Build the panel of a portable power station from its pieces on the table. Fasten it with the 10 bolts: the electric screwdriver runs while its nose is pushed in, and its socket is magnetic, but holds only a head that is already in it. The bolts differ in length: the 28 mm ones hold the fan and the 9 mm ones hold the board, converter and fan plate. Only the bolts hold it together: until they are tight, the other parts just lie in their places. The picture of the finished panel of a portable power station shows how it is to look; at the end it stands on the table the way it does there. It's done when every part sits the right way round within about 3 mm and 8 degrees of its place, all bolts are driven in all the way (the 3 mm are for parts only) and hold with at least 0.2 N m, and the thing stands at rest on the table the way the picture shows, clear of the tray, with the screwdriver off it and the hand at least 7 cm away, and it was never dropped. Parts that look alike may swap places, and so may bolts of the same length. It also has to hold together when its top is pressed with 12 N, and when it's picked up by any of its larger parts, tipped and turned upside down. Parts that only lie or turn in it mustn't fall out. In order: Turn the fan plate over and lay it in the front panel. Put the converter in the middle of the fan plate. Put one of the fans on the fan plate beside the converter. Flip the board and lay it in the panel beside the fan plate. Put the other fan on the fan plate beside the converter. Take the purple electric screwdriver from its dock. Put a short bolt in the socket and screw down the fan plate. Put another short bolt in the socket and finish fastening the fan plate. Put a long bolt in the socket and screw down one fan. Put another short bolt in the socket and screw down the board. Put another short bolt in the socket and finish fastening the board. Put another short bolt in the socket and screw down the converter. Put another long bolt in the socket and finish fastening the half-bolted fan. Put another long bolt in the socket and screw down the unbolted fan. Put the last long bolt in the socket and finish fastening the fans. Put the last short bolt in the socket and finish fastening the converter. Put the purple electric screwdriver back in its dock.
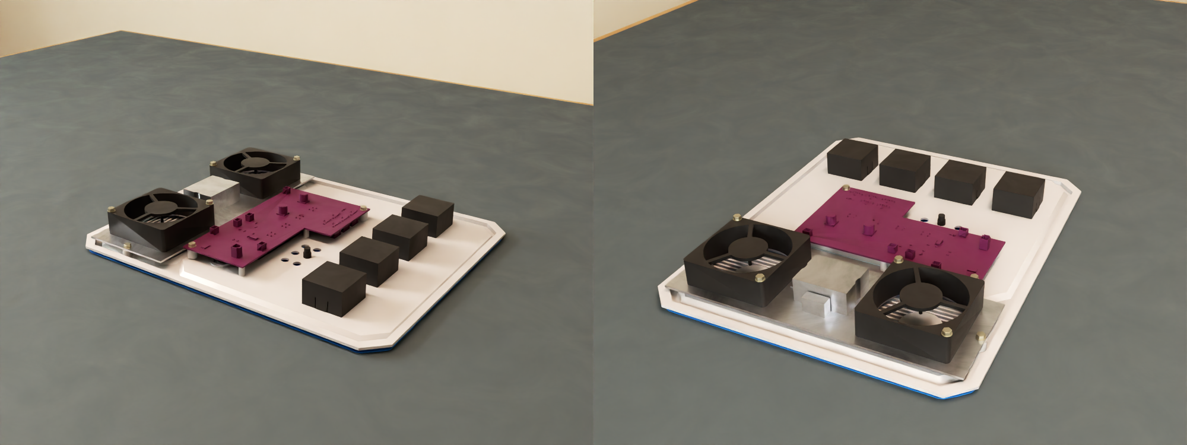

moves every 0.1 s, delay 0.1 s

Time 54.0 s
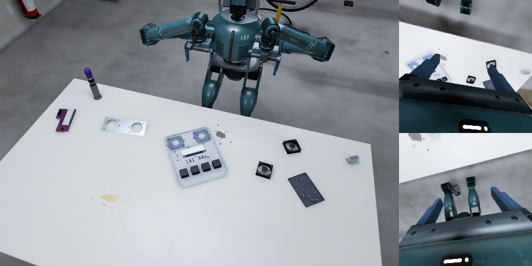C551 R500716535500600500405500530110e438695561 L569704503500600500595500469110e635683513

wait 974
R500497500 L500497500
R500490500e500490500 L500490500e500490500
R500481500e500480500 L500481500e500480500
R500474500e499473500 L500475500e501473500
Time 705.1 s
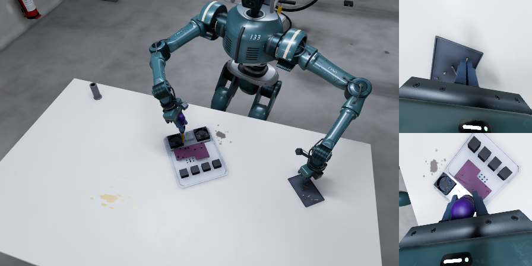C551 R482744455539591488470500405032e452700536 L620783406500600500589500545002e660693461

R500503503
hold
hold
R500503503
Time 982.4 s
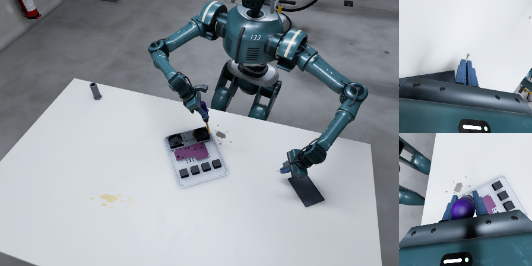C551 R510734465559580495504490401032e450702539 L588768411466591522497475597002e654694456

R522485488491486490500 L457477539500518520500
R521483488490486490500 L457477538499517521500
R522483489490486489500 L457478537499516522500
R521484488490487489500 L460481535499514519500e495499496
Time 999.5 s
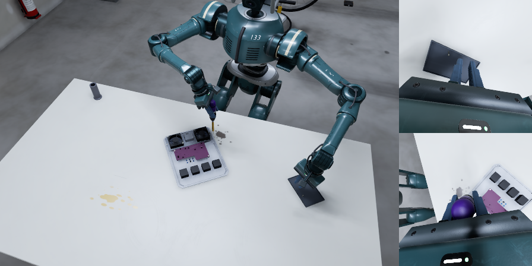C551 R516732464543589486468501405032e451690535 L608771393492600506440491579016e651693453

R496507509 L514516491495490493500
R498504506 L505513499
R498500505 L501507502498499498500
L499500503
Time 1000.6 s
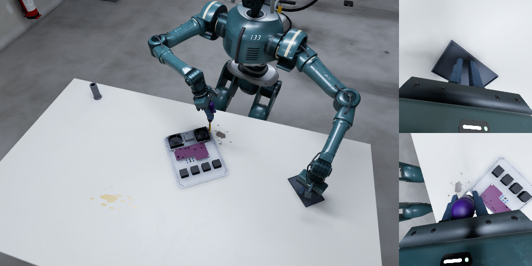C551 R515737466539591488470500405032e451691535 L614781388500600500429500571016e647697451

hold
hold
hold
hold
hold
hold
hold
hold
hold
hold
hold
hold
hold
hold
hold
hold
hold
hold
hold
hold
hold
hold
hold
R499493504
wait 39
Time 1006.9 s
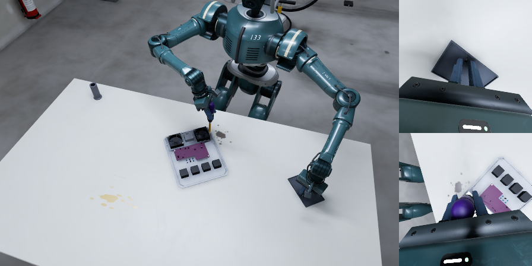C551 R515737466539591488470500405032e451691535 L614781388500600500429500571016e646697451

hold
hold
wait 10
R499494504 L499494503
R499495504 L499497503
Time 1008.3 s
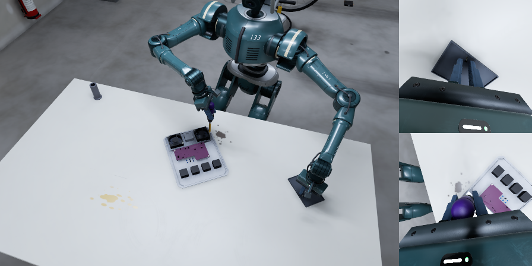C551 R515737466539591488470500405032e451691535 L614781387500600500429500571016e646697451

R499495504 L499498504
R499495505 L499496503
R499495505 L499494503
R499495505 L499494503
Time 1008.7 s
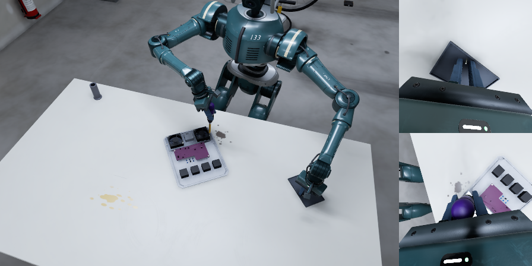C551 R515738465539591488470500405032e451692535 L614783388500600501429500571015e646698451

R499495504
hold
hold
L499494503499500500492
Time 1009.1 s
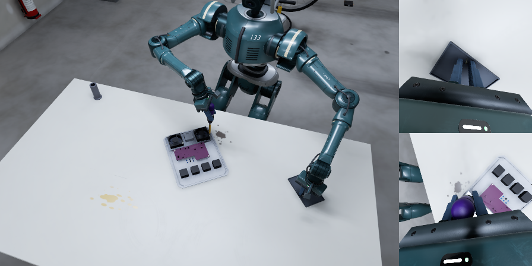C551 R515739465539591488470500405032e451692535 L614783387500600500429500571015e646698451

hold
hold
hold
hold
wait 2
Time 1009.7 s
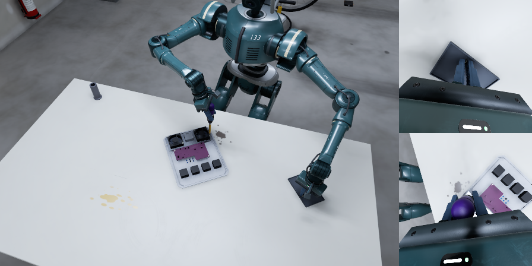C551 R515739465539591488470500405032e451692535 L614783387500600500429500571007e646698451

L500493504
L502492505
L504492506
L507492506
L508491506
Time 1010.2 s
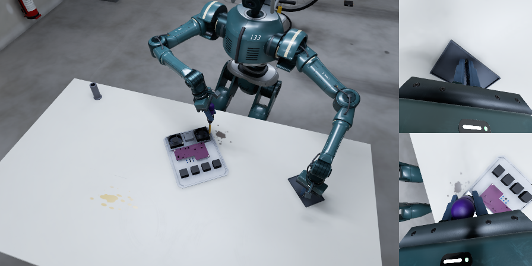C551 R515739465539591488470500405032e451692535 L615783388500600500429500571007e647698451

L508491506
L505491505
L503491504
L501491504
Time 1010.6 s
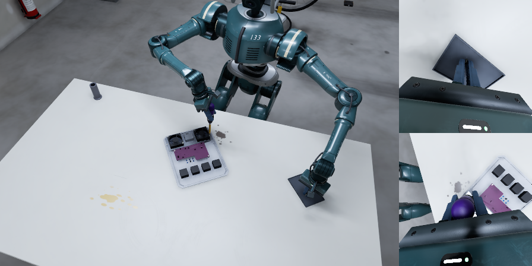C551 R515739465539591488470500405032e451692535 L618783389500600500429500571007e648697452

L500491504499500500506
hold
hold
hold
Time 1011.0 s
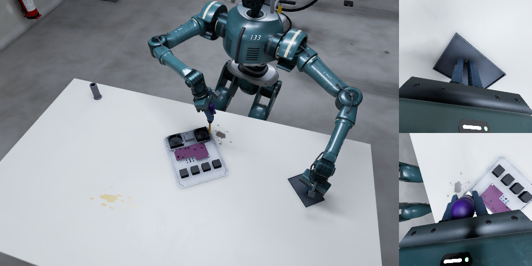C551 R515739465539591488470500405032e451692535 L618783389500600500429500571013e649697453

hold
L496490500
L493489497
L492488496
L493488496
L494489498
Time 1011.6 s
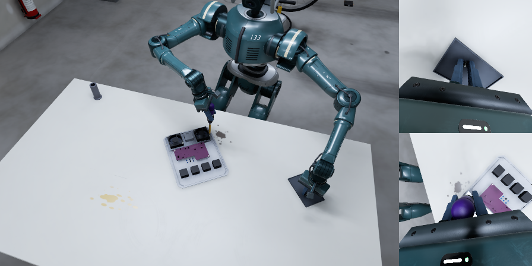C551 R515739465539591488470500405032e451692535 L617783387500600500429500571013e647697451

hold
hold
hold
hold
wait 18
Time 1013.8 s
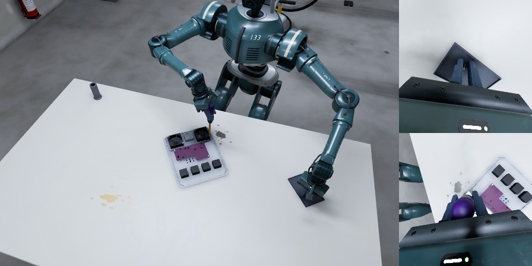C551 R515739465539591488470500405032e451692535 L615782386500600500429500571013e646698451

hold
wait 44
L500491503
R498497505 L500493503
R498501505 L499495503
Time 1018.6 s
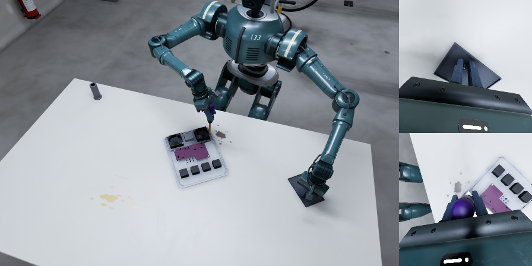C551 R515739465539591488470500405032e451692535 L615782386500600500429500571013e646698451

R499503504 L499496503500499499500
R499501504499500500500 L499495503
R499499505 L500495503499500500500
R499497505
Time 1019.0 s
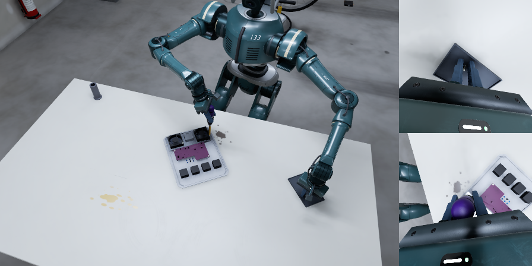C551 R515742465539591488470500405032e451694535 L615783386501600501429500570012e645698450

R499496504
L500495504499500499495
R499495504
R499495505
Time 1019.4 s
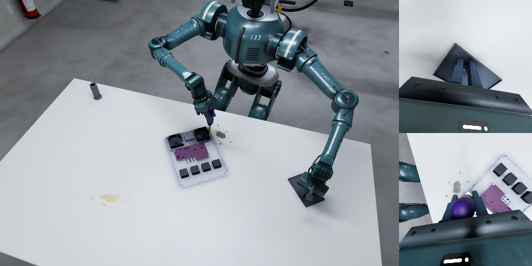C551 R515743465539591488470500405032e451695535 L615783386500600500429500570008e645698450

L500495503
R499496505 L500495503499500500495
hold
R498498505
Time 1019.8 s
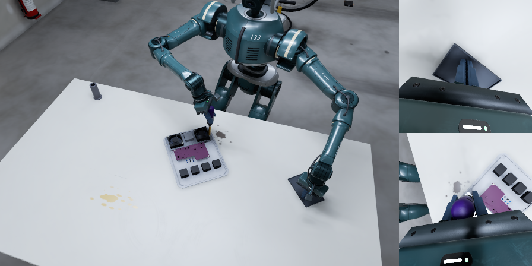C551 R515743465539591487470500405032e451695535 L615783386500600500429500570002e645698450

R499500505
R499501505
R499501505
R499501505
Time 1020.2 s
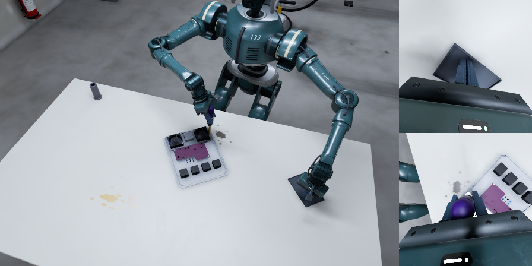C551 R515744466539591487470500405032e451695536 L615783386500600500429500570002e645698450

hold
hold
hold
hold
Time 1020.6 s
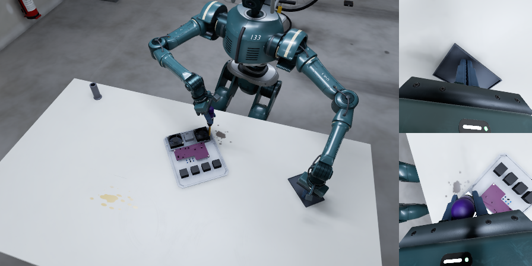C551 R515744465539591487470500405032e451695536 L615783386500600500429500570002e645698450

hold
hold
hold
hold
